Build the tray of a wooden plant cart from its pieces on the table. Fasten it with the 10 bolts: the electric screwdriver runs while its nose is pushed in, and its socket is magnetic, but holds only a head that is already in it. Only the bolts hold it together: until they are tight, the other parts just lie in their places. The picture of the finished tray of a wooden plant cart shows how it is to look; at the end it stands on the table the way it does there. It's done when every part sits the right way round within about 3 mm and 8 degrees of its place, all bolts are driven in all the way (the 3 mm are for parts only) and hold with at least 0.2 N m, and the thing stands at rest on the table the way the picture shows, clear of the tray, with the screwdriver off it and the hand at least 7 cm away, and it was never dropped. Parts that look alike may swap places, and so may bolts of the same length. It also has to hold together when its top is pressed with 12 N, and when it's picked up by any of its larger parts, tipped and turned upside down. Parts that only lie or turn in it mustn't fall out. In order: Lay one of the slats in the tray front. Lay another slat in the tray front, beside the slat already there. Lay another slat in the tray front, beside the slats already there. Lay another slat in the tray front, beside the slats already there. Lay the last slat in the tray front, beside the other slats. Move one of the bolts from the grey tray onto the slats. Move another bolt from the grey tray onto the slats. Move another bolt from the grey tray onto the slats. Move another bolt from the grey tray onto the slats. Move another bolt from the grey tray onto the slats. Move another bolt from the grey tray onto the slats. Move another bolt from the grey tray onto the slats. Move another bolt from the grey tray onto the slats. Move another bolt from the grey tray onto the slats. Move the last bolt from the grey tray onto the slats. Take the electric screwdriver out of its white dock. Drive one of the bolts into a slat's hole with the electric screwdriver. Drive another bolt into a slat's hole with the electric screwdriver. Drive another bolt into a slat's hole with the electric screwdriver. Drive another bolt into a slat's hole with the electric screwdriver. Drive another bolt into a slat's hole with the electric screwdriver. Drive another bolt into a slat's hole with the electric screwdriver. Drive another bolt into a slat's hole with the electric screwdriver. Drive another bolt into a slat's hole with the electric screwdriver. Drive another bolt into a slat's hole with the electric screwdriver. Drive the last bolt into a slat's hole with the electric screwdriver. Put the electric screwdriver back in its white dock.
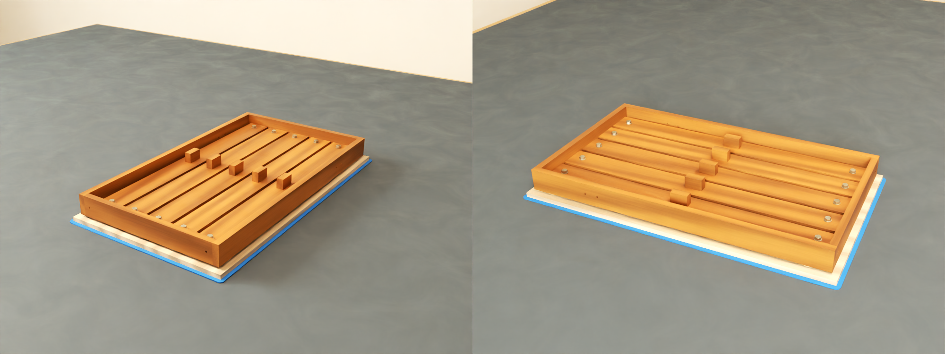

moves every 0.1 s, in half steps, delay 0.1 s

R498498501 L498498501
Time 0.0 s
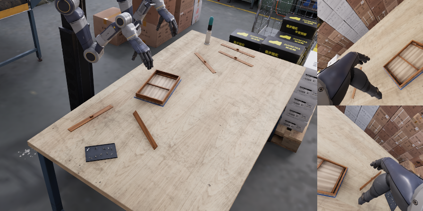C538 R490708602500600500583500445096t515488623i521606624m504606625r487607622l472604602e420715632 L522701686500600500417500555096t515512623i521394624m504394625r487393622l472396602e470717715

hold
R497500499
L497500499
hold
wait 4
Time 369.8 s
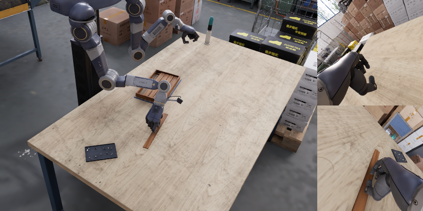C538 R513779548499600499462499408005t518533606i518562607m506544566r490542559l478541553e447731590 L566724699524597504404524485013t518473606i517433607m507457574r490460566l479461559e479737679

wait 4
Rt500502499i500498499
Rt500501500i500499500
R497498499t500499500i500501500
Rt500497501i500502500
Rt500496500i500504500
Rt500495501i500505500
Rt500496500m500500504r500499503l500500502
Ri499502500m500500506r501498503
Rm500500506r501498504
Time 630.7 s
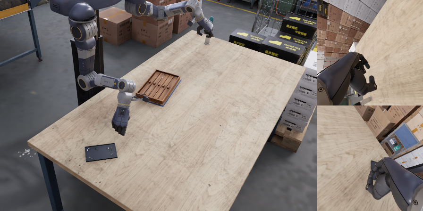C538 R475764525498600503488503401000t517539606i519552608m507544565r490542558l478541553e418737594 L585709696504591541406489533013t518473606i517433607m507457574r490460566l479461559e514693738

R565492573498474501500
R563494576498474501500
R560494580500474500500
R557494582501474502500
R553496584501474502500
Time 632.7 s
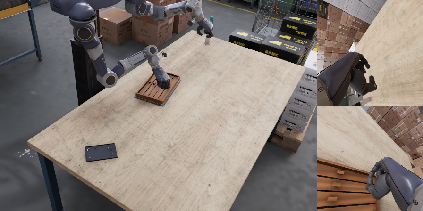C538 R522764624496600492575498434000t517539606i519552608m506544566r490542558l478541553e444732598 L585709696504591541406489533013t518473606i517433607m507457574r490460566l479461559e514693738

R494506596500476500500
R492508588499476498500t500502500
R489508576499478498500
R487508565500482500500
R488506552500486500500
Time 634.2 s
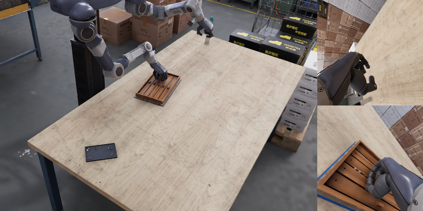C538 R519775659499599490592497462000t518539606i519552608m506544566r490542558l478541553e450728609 L585709696504591541406489533013t518473606i517433607m507457574r490460566l479461559e515693738

hold
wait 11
Rt499502499
hold
hold
hold
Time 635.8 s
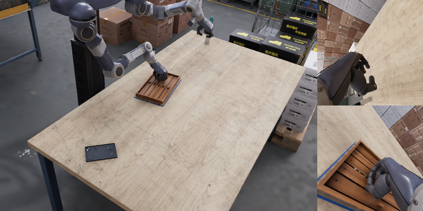C538 R519775659499599490592497462000t517539606i519552608m506544566r490542558l478541553e450728609 L585709696504591541406489533013t518473606i517433607m507457574r490460566l479461559e515693738

hold
hold
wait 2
Ri500497498
Rt500501500i500499499
Rt500499500i500501500
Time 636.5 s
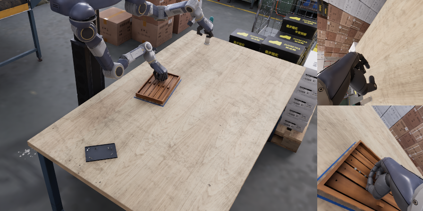C538 R519775659499599490592497462000t517539606i519552608m506544566r490542558l478541553e450728609 L585709696504591541406489533013t518473606i517433607m507457574r490460566l479461559e515693738

Rt500498500i500502500
Rt500496500i500503500
Rt500492500i499509500m500500502r500499502l500499502
Rt500488500i498514500m500499505r500499504l500499504
Rt500491500m500500506r500499505l500499505
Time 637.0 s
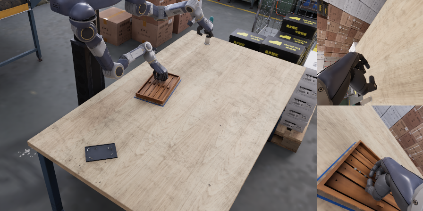C538 R519775659499599490592497462002t517534606i519558608m506544567r490542559l478540554e450728609 L585709696504591541406489533013t518473606i517433607m507457574r490460566l478461559e515693738

Rm500500505r500499505
Rm500500503l501499503
Rm500500502
Rr500500501l500500501
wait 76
R497496499
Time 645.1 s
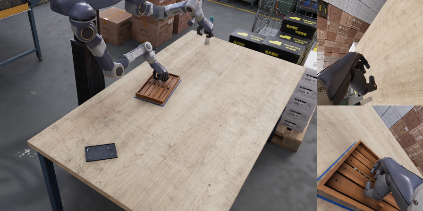C538 R519775659499599490592497462014t517527606i517568608m506544574r490540566l479539559e450728609 L585709696504591541406489533013t518473606i517433607m507457574r490460566l479461559e515693738

R497486499
R499474498t500504500i500496500
R499458498t500505500i500495500
R500446496i501495500
R505440473i500495500
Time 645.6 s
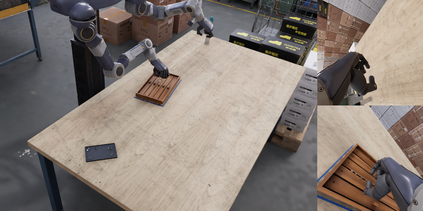C538 R520768658500599490592497462009t517530606i517564608m506544574r490540566l479539559e451728609 L585709696504591541406489533013t518473606i517433607m507457574r490460566l479461559e515693738

R510444449499502498500i500497500
R514452425t500501500i500498500
R516460409501502497500t500498500i500498499
R512466403t501503498i501495497m500500499r500500499l500500499
R507468403499502498500t501507497i502492496m500500497r500500497l500500497
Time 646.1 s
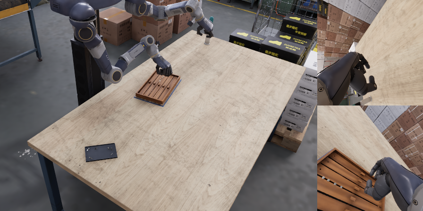C538 R524754640501600490592495461006t517531606i518561608m506544574r490540566l479539559e449730602 L585709696504591541406489533013t518473606i517433607m507457574r490460566l479461559e515693738

R503470404499502498500t501508497i501492496l501500497
R498472404501502497500t500499502i499503502m500500502r500500501l500500501
R495476402501502497500m500500502l500500502
R492480398501502497500m500500502
R488484399501502497500m500500501l500500501
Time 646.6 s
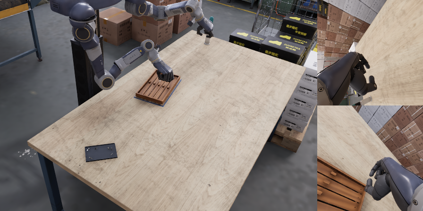C538 R524747614503600491591494459002t518534606i518559607m506544573r490540565l479539559e440734593 L585709696504591541406489533013t518473606i517433607m507457574r490460566l479461559e514693738

R485486398499504498500i500501500
R481488399499502498500
R476490402501502497500
R473494401
R470498401501502497500
